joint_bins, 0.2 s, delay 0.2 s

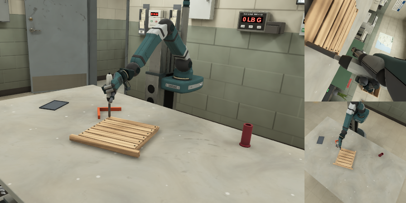R joints 89 41 93 -27 -74, 45 -749 157, -57 -73 -39, 78 -63 5, 0, tips 66 96 79, 21 32 70, 5 34 58. Torso joints 508. Base. Camera 977 -1580 501, -57 77 -29, 79 60 6

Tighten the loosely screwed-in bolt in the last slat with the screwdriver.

128 128 128 128 128 0 128 128 128 128 128 128 128 128 128 128 128 128 128
